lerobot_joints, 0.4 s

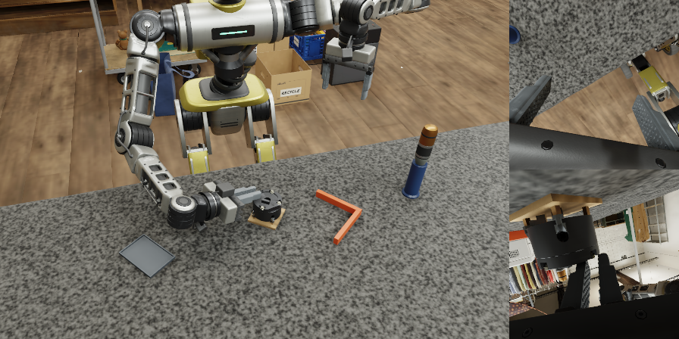R joints 38 18 -36 62 110 -91 88, 439 -26 73, -36 90 -24, -93 -37 -1, 11. L joints 127 67 -105 129 -67 96 16, 314 249 268, 0 0 -100, -71 -71 0, 96. Torso joints 369. Base. Camera 1242 -236 842, -74 20 -64, 25 97 1
{"right_j1.pos": 38.2, "right_j2.pos": 17.9, "right_j3.pos": -35.5, "right_j4.pos": 62.1, "right_j5.pos": 109.9, "right_j6.pos": -91.0, "right_j7.pos": 87.8, "right_grip.pos": 10, "left_j1.pos": 126.6, "left_j2.pos": 67.2, "left_j3.pos": -105.0, "left_j4.pos": 129.0, "left_j5.pos": -67.4, "left_j6.pos": 95.9, "left_j7.pos": 16.2, "left_grip.pos": 87, "t1.pos": 369.4, "forward.pos": 0.0, "left.pos": 0.0, "turn_left.pos": 0.0}

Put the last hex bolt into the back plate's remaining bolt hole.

{"right_j1.pos": 38.6, "right_j2.pos": 18.5, "right_j3.pos": -35.0, "right_j4.pos": 64.1, "right_j5.pos": 110.3, "right_j6.pos": -91.1, "right_j7.pos": 89.9, "right_grip.pos": 10, "left_j1.pos": 126.6, "left_j2.pos": 67.2, "left_j3.pos": -105.0, "left_j4.pos": 129.0, "left_j5.pos": -67.4, "left_j6.pos": 95.9, "left_j7.pos": 16.2, "left_grip.pos": 87, "t1.pos": 369.3, "forward.pos": 0.0, "left.pos": 0.0, "turn_left.pos": 0.0}
